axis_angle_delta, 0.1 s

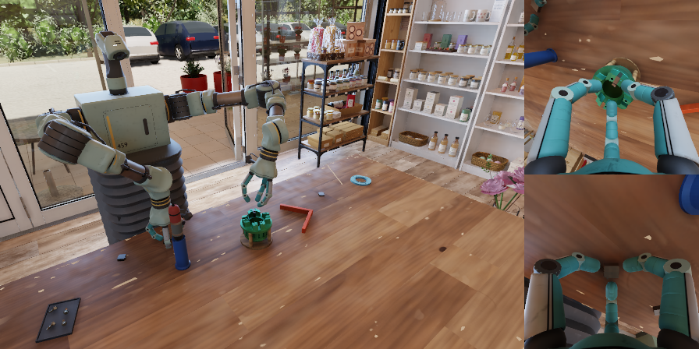R 372 -15 767, 1 0 -100, 20 -98 0, 37, tips 0 -26 132, 23 13 133, -24 14 132. L 507 260 899, -1 -34 -94, -53 80 -29, 34, tips 0 25 147, 21 -12 146, -22 -12 147. Base. Camera 1252 -254 1460, -72 52 -46, 59 81 -1

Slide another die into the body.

right position: 0.0 0.0 -0.7; gripper: 3.7; thumb: 0.0 0.1 0.0; index: 0.0 0.0 0.0; middle: 0.0 0.0 0.0
left position: 0.0 0.0 0.0; gripper: 3.3; thumb: 0.0 0.0 0.0; index: 0.0 0.0 0.0; middle: 0.0 0.0 0.0
